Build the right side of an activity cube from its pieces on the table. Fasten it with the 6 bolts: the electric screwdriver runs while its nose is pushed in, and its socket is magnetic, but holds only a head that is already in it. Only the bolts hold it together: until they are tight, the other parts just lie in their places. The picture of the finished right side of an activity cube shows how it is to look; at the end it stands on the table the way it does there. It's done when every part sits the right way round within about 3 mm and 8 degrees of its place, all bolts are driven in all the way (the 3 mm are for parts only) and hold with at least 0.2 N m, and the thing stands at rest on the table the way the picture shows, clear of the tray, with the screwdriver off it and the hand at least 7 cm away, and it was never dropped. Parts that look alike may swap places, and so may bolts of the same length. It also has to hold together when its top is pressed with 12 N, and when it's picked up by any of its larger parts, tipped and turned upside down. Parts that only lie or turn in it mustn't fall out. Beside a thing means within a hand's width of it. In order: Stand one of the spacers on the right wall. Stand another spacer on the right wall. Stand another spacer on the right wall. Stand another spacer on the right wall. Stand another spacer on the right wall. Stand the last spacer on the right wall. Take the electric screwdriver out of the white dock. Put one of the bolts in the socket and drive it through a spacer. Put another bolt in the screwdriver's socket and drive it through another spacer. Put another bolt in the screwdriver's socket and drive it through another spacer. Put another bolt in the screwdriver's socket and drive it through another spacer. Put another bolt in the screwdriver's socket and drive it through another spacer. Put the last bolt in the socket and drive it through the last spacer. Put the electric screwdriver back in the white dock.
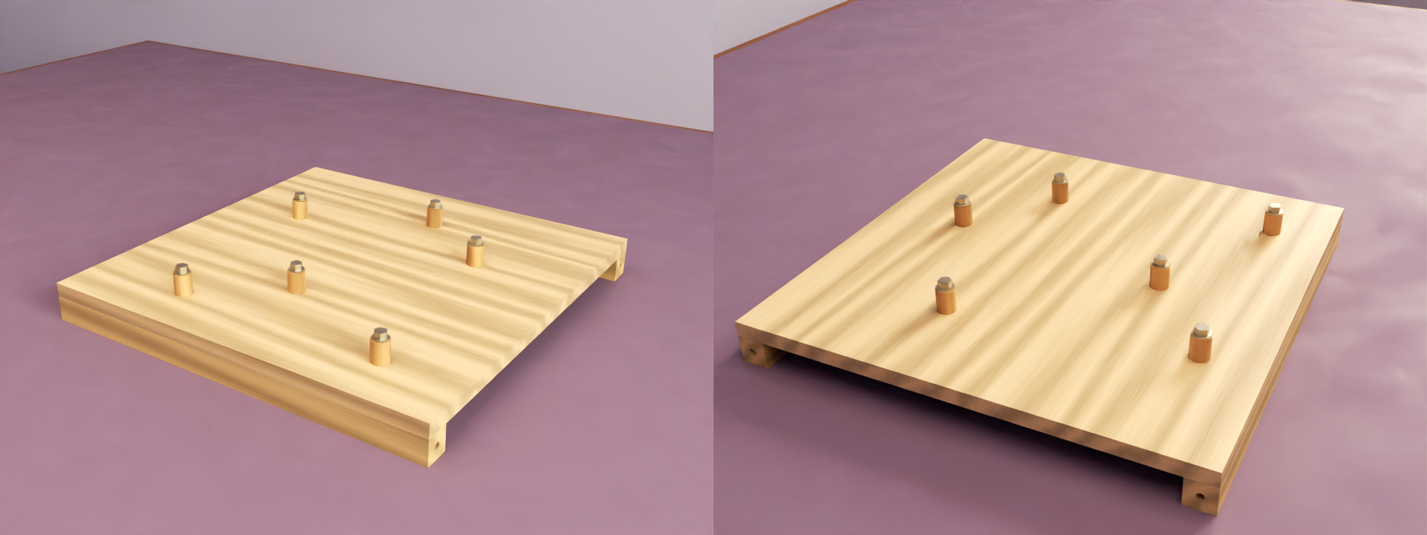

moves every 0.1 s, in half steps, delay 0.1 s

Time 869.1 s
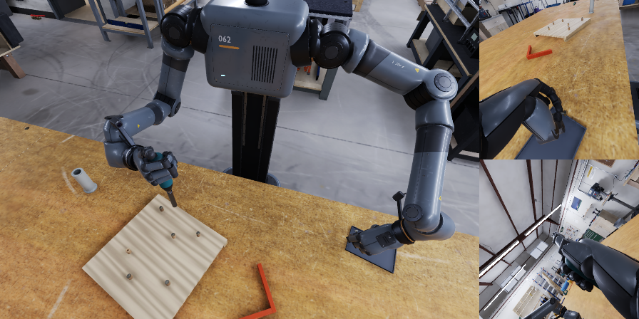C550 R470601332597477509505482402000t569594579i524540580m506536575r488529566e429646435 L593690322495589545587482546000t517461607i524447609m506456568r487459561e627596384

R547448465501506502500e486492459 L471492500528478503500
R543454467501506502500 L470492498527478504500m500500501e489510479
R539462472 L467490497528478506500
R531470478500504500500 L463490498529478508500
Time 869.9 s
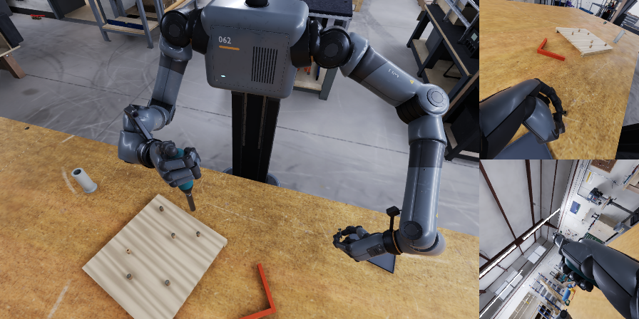C550 R484587321597477505501483402000t569594579i524540580m506536575r488529566e428644423 L576685322468562571571466562000t517461607i524447609m506456570r487459562e621603377

L445486500525478513500
L437488498524478515500
L431490500524478515500
L426492503523476516500e489518498
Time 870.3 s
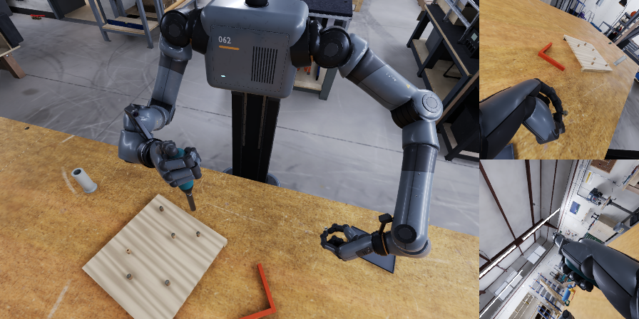C550 R484587321597477505500483402000t569594579i524540580m506536575r488529566e428644423 L563682322450544575564461566000t517461607i524447609m506456570r487459562e619607376

L422492505522476519500
L415492505522478519500
L408490502521478517500
L406490502518480517500
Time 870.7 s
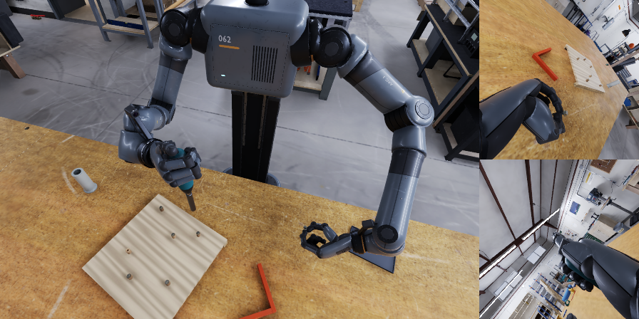C550 R484587321597477504500483402000t569594579i524540580m506536575r488529566e428643423 L544679323433523571558457569000t517461607i524447609m506456570r487459562e616612377

L403488501515482516500t501498499e482526498
L402488499513482516500
L400488496513484516500
L399492499511486514500
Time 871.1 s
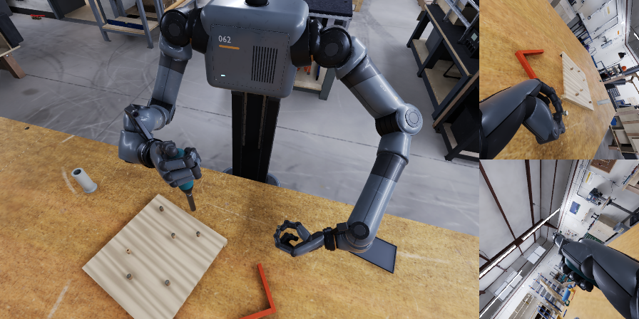C550 R484587321597477504500483402000t569594579i524540580m506536575r488529566e428644423 L522676322422506563554456572000t517461607i524447609m506456570r487459562e611619376

L399492499508486512500e466528488
L401494498507488510500
L402496496507490510500
L401496498505490508500
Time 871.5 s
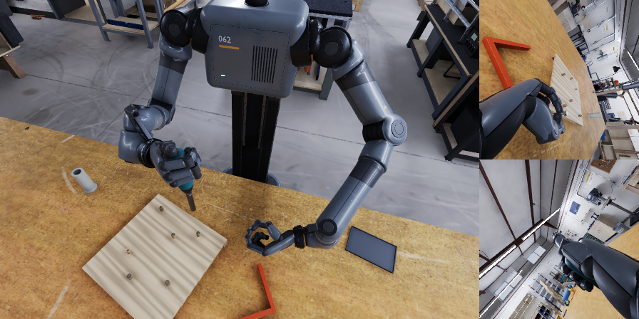C550 R484587321597477504500483402000t569594579i524540580m506536575r488529566e428644423 L500674321417494556552456573000t517461607i524448609m506456570r487459562e602626373

L399494499503492505500
L399492499502496503500e447514470
L402498499
L418502498
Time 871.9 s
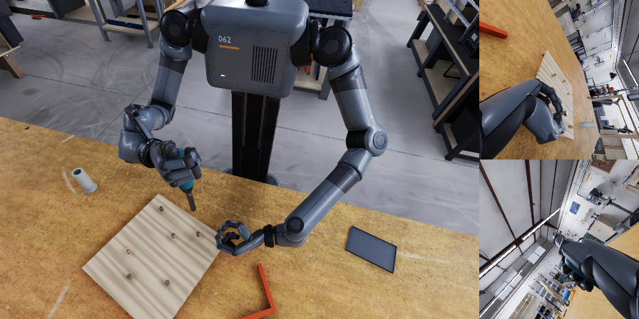C550 R484587321597477504500483402000t569594579i524540580m506536575r488529566e428644423 L478673320415489552551456574000t517461607i524448609m506456570r487459562e589630368

L441500498
L467500497
L487500499
hold
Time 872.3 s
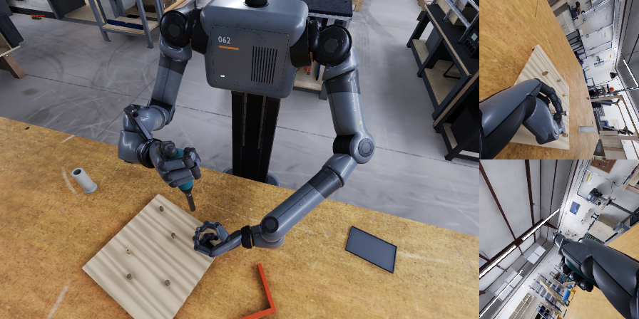C550 R484587321597477504500483402000t569594579i524540580m506536575r488529566e428644423 L467673320415489552551456574000t517461607i524448609m506456570r487459562e583631366

hold
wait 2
L501498502
hold
hold
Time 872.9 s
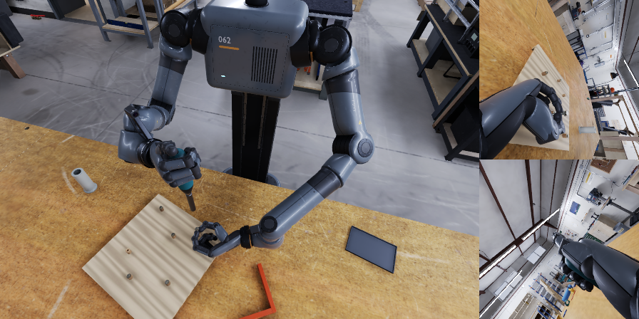C550 R484587321597477504500483402000t569594579i524540580m506536575r488529566e428644423 L467673320415490552551456574000t517461607i524448609m506456570r487459562e583631366

hold
hold
hold
hold
hold
hold
hold
hold
hold
hold
hold
hold
hold
hold
hold
Li500504497
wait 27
R501504502 L500500500500502500500
